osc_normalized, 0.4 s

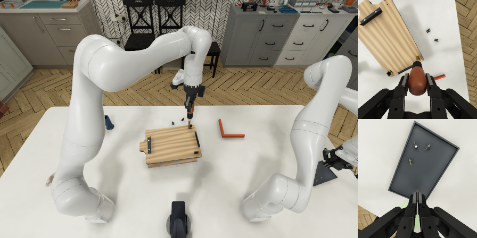R 251 -757 805, 0 0 -100, 74 67 0, 2. L 452 -62 1027, 0 -1 -100, 94 -35 1, 34. Camera -84 -1 1581, 63 -1 -77, -1 -100 0

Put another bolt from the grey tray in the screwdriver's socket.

[0.000, 0.000, 0.000, 0.000, 0.000, 0.000, 1.00, 0.002, 0.002, 0.049, 0.000, 0.000, 0.000, 0.99]
